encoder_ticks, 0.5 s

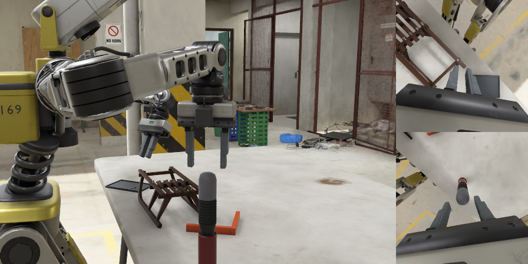R joints 130 86 -117 127 -80 98 -19, 312 -345 249, 0 0 -100, 87 -50 0, 56. L joints 75 69 -87 111 -68 88 -104, 309 248 143, -41 -31 -86, -58 81 -2, 17. Torso joints 401. Base. Camera 22 -1134 447, 32 93 -16, 95 -32 0
3527,3025,712,3494,1135,3168,1833,56,2906,2830,1061,3315,1271,3053,860,17,401,0,0,2048

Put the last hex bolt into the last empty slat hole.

3529,3024,715,3493,1139,3172,1834,56,2897,2779,1006,3135,1329,3228,583,17,398,0,0,2048
